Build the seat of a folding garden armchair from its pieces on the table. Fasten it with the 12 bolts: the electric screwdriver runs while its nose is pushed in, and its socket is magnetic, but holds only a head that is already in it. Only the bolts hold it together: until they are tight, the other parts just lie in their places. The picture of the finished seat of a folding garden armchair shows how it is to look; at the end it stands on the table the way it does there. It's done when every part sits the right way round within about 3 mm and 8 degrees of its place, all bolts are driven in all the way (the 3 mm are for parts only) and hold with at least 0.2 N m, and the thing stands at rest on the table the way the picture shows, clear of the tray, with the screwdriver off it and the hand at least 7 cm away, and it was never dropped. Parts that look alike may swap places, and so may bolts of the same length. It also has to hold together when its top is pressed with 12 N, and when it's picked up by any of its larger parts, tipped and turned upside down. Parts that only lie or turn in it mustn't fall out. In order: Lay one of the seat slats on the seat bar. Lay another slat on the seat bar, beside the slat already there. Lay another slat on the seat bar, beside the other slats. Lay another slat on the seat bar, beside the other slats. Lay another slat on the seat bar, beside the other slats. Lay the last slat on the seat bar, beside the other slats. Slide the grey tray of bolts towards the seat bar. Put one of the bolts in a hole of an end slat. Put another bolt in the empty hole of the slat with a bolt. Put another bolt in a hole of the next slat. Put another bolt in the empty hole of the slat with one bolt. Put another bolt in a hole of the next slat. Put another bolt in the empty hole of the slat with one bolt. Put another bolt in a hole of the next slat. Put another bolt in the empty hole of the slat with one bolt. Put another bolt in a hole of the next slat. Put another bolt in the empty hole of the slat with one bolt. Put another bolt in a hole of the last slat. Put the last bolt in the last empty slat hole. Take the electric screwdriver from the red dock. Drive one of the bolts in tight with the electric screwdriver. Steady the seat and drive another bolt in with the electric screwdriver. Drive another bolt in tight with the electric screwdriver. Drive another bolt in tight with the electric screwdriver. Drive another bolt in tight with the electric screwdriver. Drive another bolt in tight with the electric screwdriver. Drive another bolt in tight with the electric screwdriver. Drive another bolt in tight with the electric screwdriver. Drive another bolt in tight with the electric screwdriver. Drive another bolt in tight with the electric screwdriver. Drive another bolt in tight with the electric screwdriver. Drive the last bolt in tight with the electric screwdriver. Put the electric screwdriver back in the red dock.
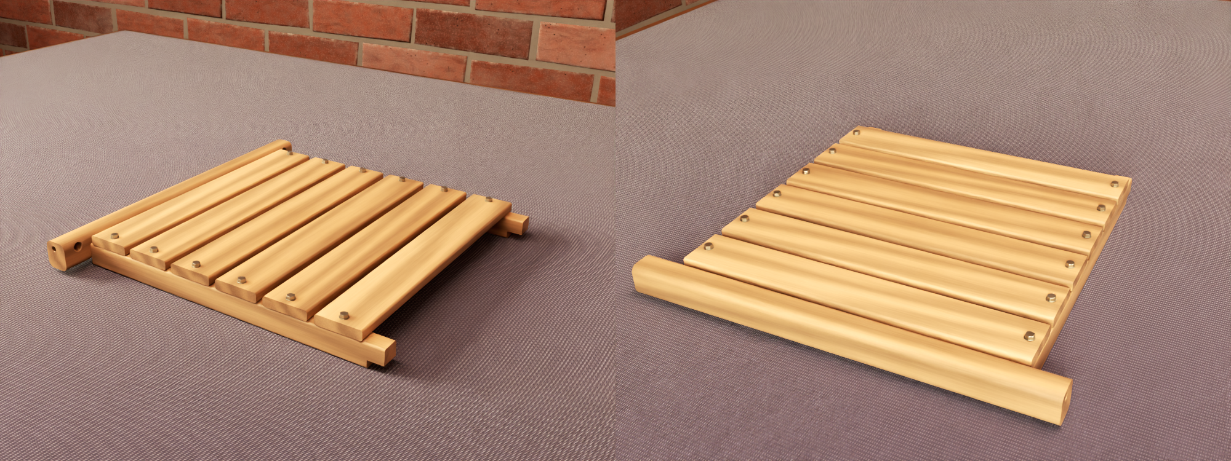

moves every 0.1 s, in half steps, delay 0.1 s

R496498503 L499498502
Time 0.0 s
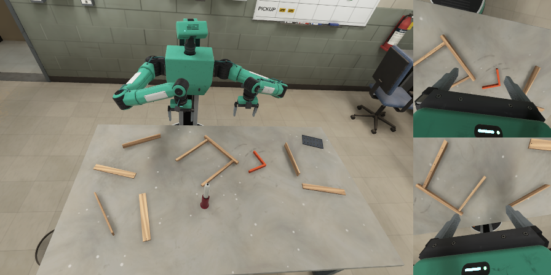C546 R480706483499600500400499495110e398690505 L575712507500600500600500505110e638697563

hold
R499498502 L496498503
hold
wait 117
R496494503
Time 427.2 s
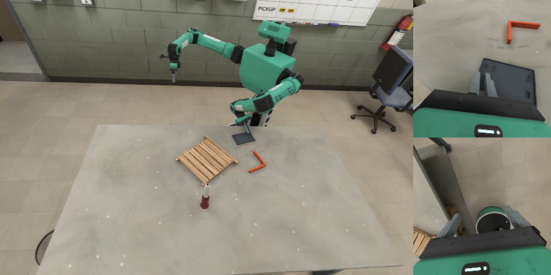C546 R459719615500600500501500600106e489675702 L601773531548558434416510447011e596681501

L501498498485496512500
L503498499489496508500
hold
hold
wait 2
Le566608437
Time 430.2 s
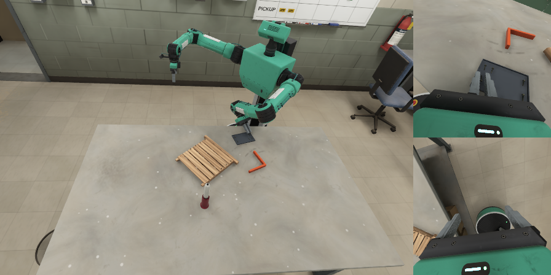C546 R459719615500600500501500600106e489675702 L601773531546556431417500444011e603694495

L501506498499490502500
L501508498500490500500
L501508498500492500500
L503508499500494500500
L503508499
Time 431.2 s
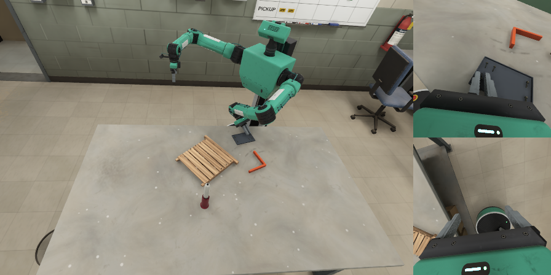C546 R459719615500600500501500600106e489675702 L601776531551555434421500438011e603697494

hold
hold
hold
L502500501500500500489
hold
hold
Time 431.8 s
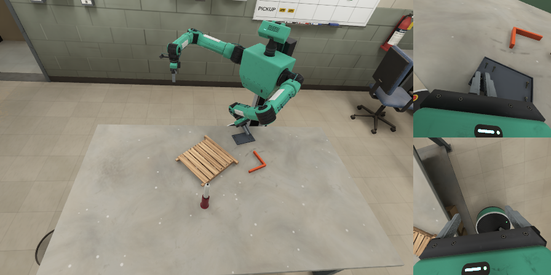C546 R459719615500600500501500600106e489675702 L601776531551555434421500438006e603697494

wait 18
L503498499
L503492499e494484504
Re497500496 L504484500e487466507
L504474502e483450512
L501464503e481436515
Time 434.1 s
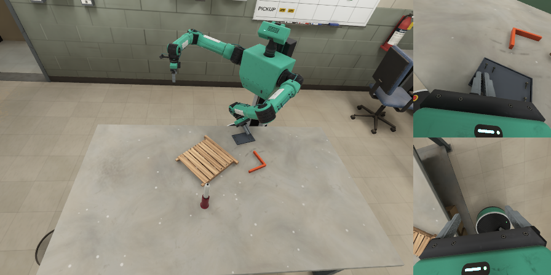C546 R458719615500600500501500600106e489675702 L601774531551556435421500438006e601690496

Re500500496 L501454503e485428517
L499442502e488418519
L504444502e495420520
L503448499e496424521
L505464498e498446517
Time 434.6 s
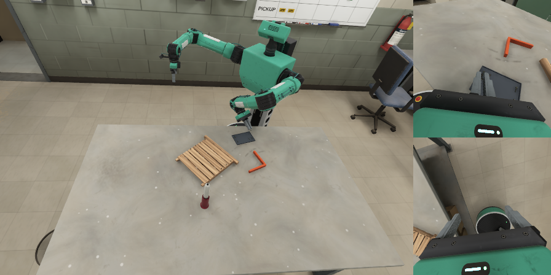C546 R459720615500600500501500600106e489675702 L601761531551556435421500439006e599669501

L503478499
hold
hold
hold
hold
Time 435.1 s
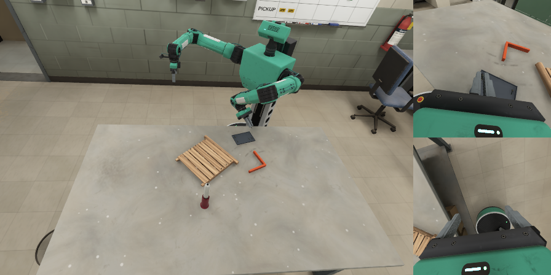C546 R459719615500600500501500600106e489675702 L601757531551556435421500438006e599666502

hold
B505495505
B515485513
B527475522
L494500499 B535468529
Le498494504 B540463534
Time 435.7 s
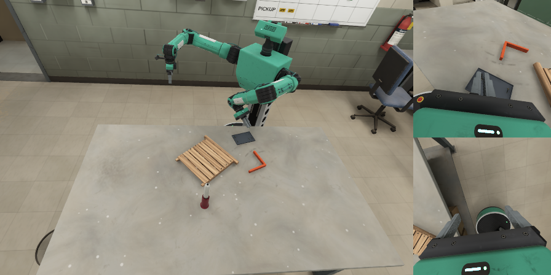C546 R446719604500600500495500600106e471675692 L593757529555556438425500434006e593666500

B540462535
B536466531
B529473525
B519483517
B508493507
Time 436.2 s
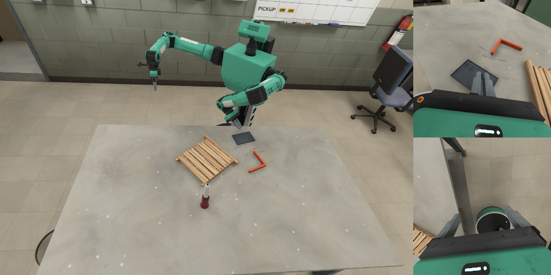C546 R425720584501600501484499599106e442675675 L580757524562555444432500426006e583665496

hold
hold
hold
hold
hold
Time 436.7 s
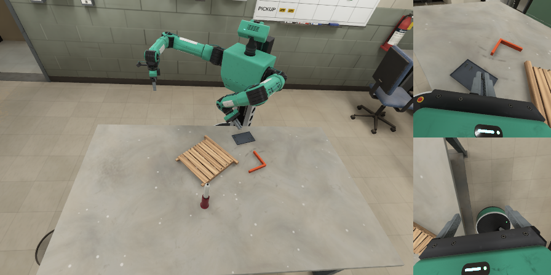C546 R425720584500600501484499599106e441675674 L580757524561555444432500426006e582665496

hold
hold
hold
hold
hold
hold
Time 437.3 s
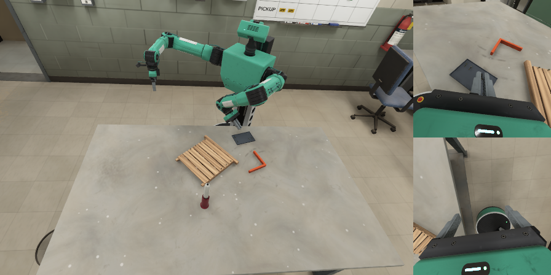C546 R426719584500600500484500599106e441675675 L580757524561556444432500426006e582665496

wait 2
L502494501
L502490501
L503480499
L499470497502500501500
L486470488504500505500
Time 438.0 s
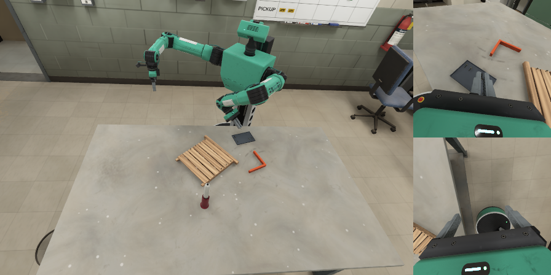C546 R426719584500600500484500599106e441675675 L580753524561556444432500426006e584662495

L472476477508500511500
L451488464515498519500
L432500452520498523500
L420510441523498525500
L415516437524498528500e547512474
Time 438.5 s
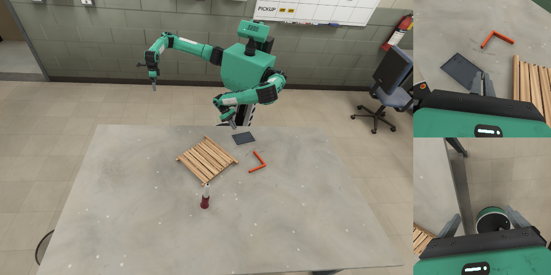C546 R426719584500600500484500599106e441675675 L562752511550575457434501425006e596659490

L422518433525498531500
L429516428526500533500
L440514420527498534500e564528467
L446512412527498536500
L452512408527498536500
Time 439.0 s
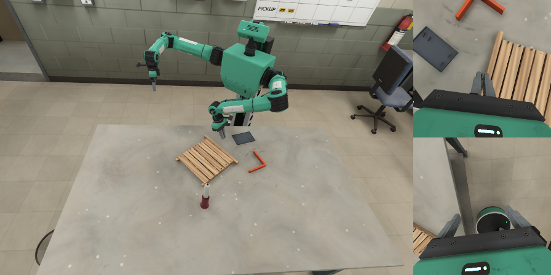C546 R426719584500600500484500599106e441675675 L544756490525595479436500424006e612665482

L457512408527498536500e561544477
L462512407527498536500
L470512409525498535500
L485510407526496533500
L495510403526496533500e544550489
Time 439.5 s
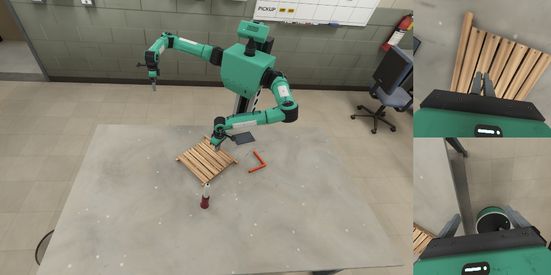C546 R426719584500600500484500599106e442675675 L536759468498600502437500422006e627678477

L502510403524498532500
L508508401522498531500
L510514413519498528500
L508516428515496523500
L504520453510498516500
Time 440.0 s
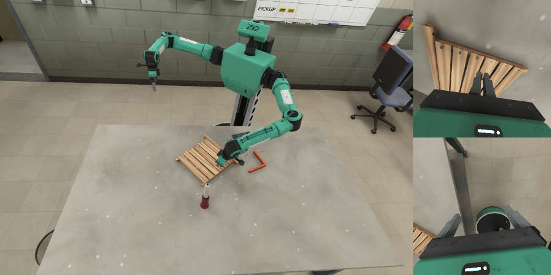C546 R426719584500600501484499599106e441675675 L538762442470593521440499420006e634691476

L502522474504500509500
L502520492503500504500
L502514501
L501506503
hold
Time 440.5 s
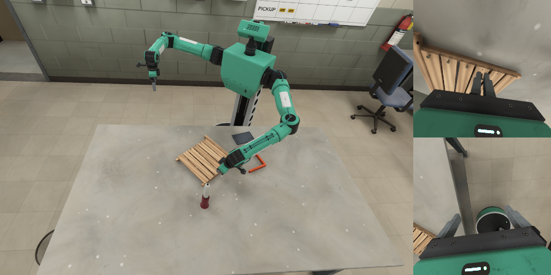C546 R426719584500600501484500599106e441675675 L538766440468592523440499420006e633696476

L502500501
hold
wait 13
L502500501
L503504499
L503508499
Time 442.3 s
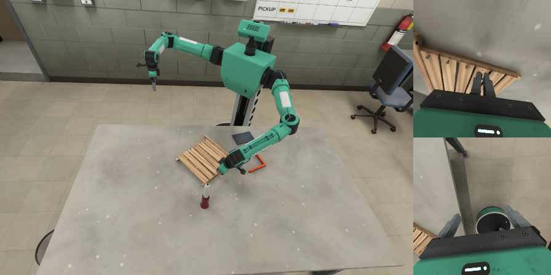C546 R426719584500600501484500599106e441674675 L538767440468592523440499420006e633696476

L502508501
L502506501
L502506501
hold
L501502503
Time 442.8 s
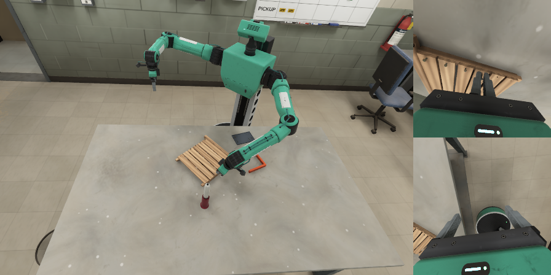C546 R426719584500600501484500599106e441674675 L538769439468592523440499420006e632697476

hold
L501500503
hold
L501500503
L499500502
hold
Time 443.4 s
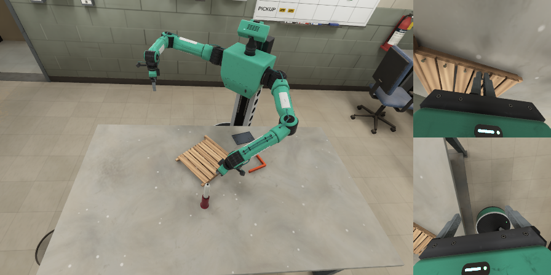C546 R426719584500600501484500599106e441674675 L537770440468592523440499420006e632698476

L501500503
L501502503
L504504502
hold
hold
